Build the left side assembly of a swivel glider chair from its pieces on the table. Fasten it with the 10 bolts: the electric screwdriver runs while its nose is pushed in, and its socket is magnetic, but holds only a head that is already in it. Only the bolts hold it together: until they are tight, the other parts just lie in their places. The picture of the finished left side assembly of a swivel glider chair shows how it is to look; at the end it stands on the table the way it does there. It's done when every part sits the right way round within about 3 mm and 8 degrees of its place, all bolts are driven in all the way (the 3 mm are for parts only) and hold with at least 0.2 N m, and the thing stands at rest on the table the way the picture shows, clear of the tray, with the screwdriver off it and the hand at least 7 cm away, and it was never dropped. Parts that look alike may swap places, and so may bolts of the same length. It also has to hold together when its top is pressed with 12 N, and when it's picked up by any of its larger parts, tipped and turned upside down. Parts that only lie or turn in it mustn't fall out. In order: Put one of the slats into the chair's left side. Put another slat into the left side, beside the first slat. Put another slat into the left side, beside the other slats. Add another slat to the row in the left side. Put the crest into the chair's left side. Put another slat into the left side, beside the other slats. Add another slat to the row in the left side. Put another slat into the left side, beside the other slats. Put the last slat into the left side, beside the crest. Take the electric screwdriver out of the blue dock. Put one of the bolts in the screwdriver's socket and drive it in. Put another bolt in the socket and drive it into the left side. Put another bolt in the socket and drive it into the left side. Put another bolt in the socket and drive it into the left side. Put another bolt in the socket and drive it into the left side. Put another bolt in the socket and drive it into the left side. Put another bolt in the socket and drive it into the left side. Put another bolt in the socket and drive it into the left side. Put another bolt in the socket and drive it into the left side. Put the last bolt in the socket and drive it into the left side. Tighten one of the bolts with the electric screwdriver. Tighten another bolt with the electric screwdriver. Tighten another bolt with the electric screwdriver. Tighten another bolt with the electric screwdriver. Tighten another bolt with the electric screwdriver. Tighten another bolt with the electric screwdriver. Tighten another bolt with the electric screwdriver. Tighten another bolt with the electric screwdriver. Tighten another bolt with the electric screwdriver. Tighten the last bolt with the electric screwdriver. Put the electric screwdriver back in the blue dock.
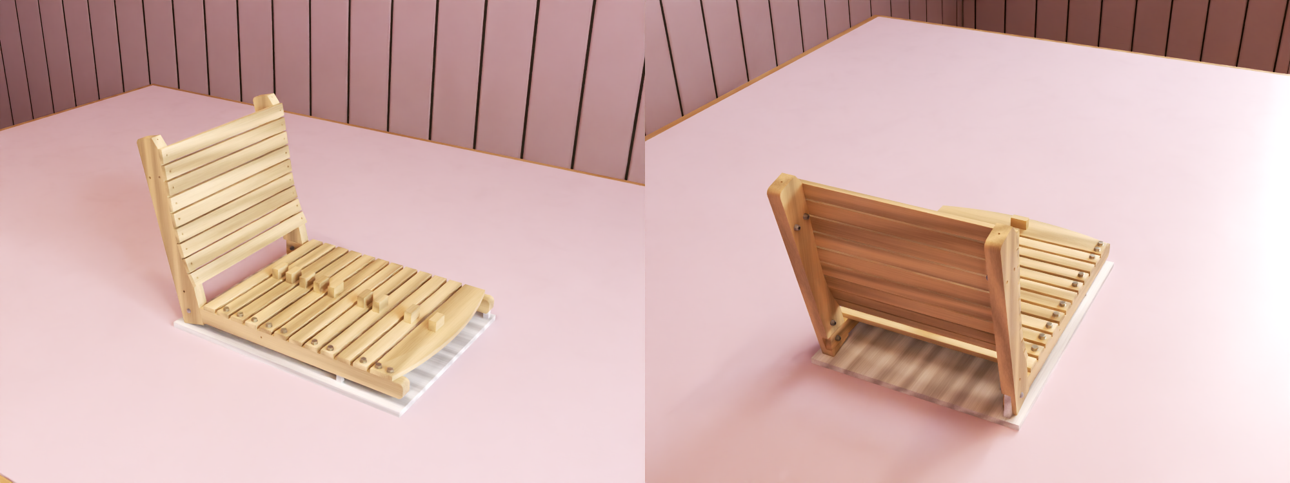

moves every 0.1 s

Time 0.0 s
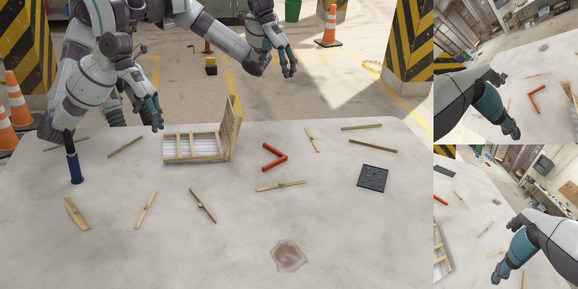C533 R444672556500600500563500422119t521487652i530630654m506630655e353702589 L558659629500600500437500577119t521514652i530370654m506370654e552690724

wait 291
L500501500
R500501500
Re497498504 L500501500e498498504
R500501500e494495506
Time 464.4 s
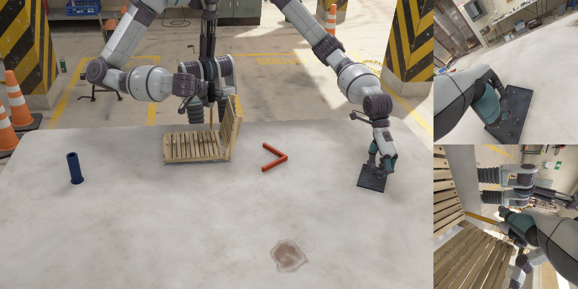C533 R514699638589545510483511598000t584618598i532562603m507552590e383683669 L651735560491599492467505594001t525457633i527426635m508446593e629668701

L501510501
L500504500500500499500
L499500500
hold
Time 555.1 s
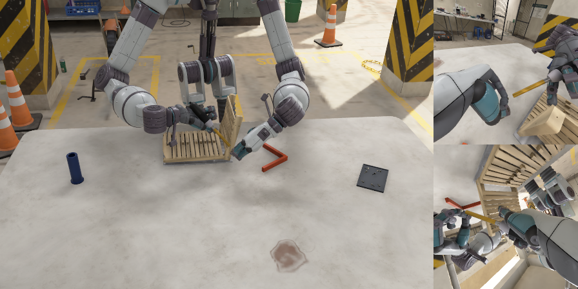C533 R507684590595471506511554583000t585617598i531559601m507549588e392687661 L519719573440574532543496590000t524451633i528435636m509446589e586689689

hold
Lm500500501
hold
hold
Lm500500501
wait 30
L499500500502500502500t500497499i500503499m500500499
L499500501505499506500i501504498m500500497
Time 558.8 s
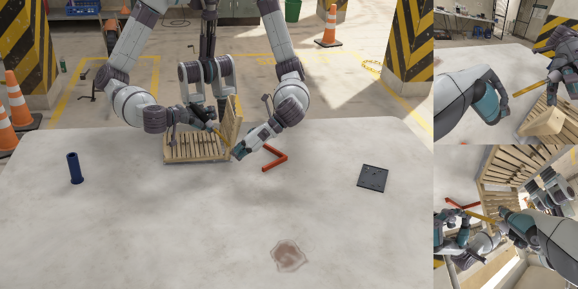C533 R507684591595471506511554583000t585617598i531559601m507549588e392687661 L519719573439572533543495590000t524450633i528435636m509446589e586689689

L499500501508498509500t501496498m500500496
L499500501508498509500m500500496
L498500501508498509500m500500497
L498500501508498509500t500497498
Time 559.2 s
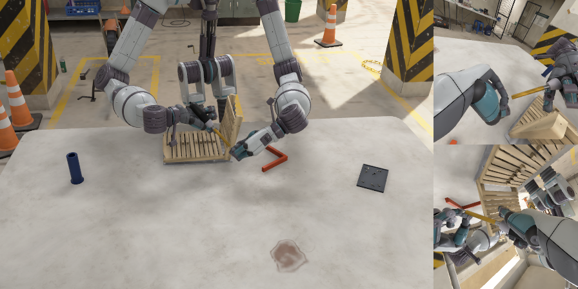C533 R507684590595471506511554583000t585617598i531559601m507549588e392687661 L518718574428558539541490591000t524450633i528435636m509446585e584690688

L498499501506499506500
L497498502
L497498502
L498499502
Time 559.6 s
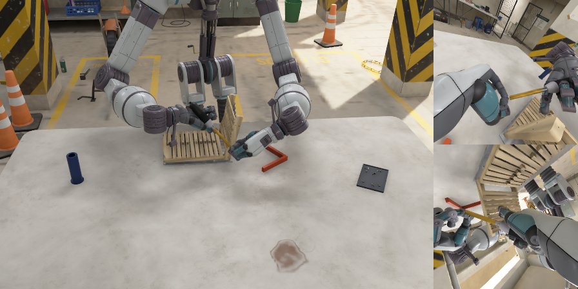C533 R507684590595471506511554583000t585617598i531559601m507549588e392687661 L517717574426554541541488590000t523450633i528435636m509446584e582690688

L499498502
L499498502
L498499501
L498499500
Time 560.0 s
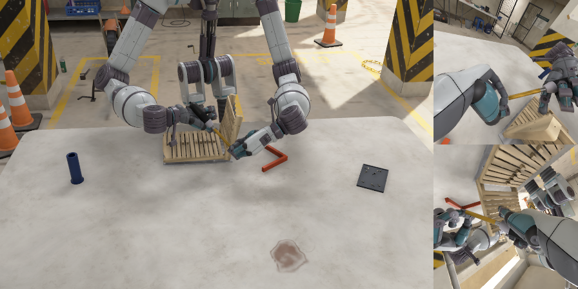C533 R507684591595471506511554583000t585617598i531559601m507549587e392687661 L516717575426554540541488590000t523450633i528435636m509446584e582691688

L498500500
L499500501
L499501501
L499501500
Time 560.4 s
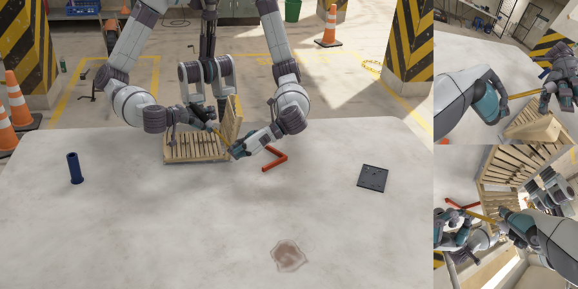C533 R507684591596471506511554583000t585617598i531559601m507549587e392686661 L516717575426554541541488590000t523450633i528435635m509446584e582691688

L498501500499500499500
L499500500498500498500
L499498501497500494500
L499497501495500490500
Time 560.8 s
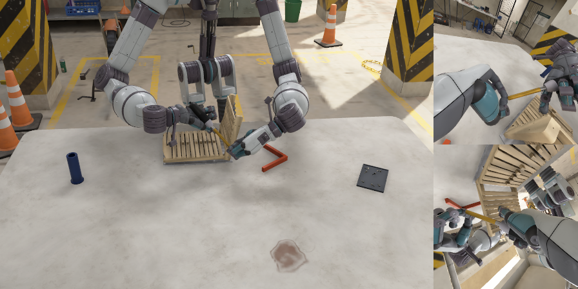C533 R507684591596471506511554584000t584617598i531559601m507549587e392686661 L515717575430560539540488591000t522450633i528435635m509446584e583691689

L499495500493500488500
L499495501493500487500t502497499e513497503
L498495501494500489500
L498495502496500494500
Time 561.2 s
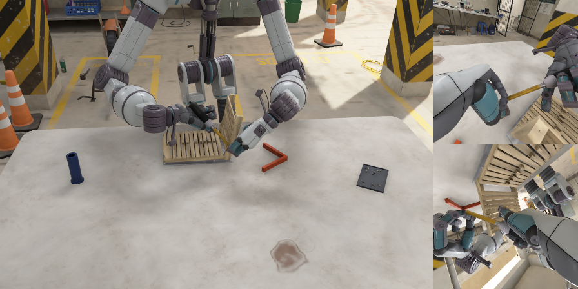C533 R507684591596472506511554583000t584617598i531559601m507549587e392686661 L516716575441574532538490592000t522450633i528435636m509446584e587690689

L498496502498500497500
L498496502
L498497501500500500500
L497498500
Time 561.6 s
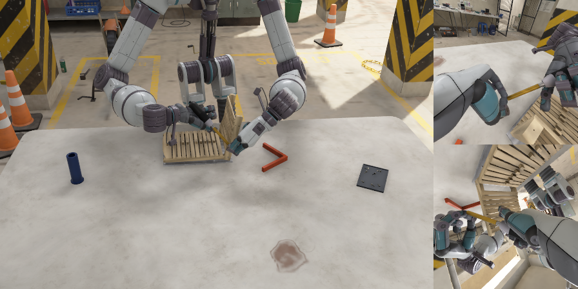C533 R507684591596472506511554583000t584618598i531559601m507549587e392686661 L515716575442575532538490592000t522450633i528435636m509446584e588690690

Lt502497498m500500499
L498497501
hold
L499497501
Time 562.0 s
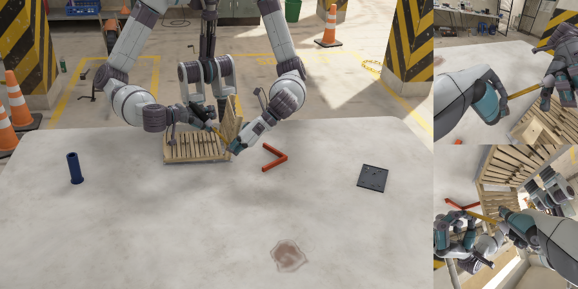C533 R506684591596472506511554583000t584618598i531559601m507549587e392686661 L515716575442575532538490592000t522450632i528435636m509446584e588690690

hold
Lt502498499
Lt502497499
Li501505497m500499499
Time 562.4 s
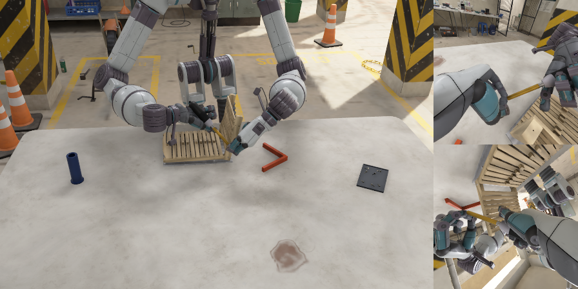C533 R507684591596472506511554583000t584618598i531559601m507549587e392686661 L515716575442575532538490592000t523449632i528435636m509445583e588690690

L500499500t502498499i501504497m500499498
L502501499t502499500i501503498
L503502498i500503498
L504503497t501500500m500501502
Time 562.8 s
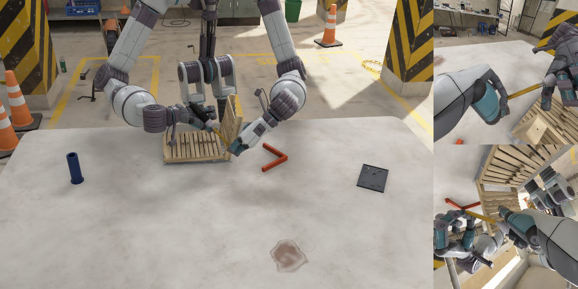C533 R507684591596471506511554583000t585617598i531559601m507549587e392686661 L516717575442575532538491592000t524449632i528435636m509445582e588690690

L507505496m500501503
L509507495i500502499m500501504
L506505497t500501500i500501499m500500503
L502503499m500500503
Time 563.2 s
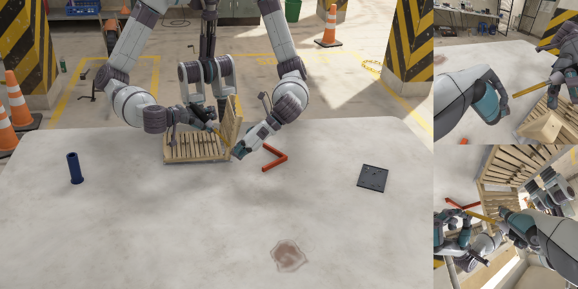C533 R507684590595471506511554583000t585617598i531559601m507549587e392687661 L519719573442575532538491592000t524450632i528435636m509446586e588689689

Lm500500503
hold
hold
Lm500500501
hold
hold
hold
Lm500500501
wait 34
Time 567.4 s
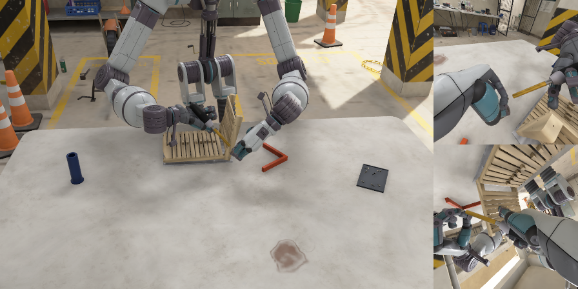C533 R507684591595471506511554583000t585617598i531559601m507549587e392687661 L519719573442575532538491592000t523450632i528436635m509446590e588689689

L500500500502500503500t501497499i501502499
L500500500505500509500i501503499m500500497
L500500500507500512500t501497499
L500499500508499513500m500500496
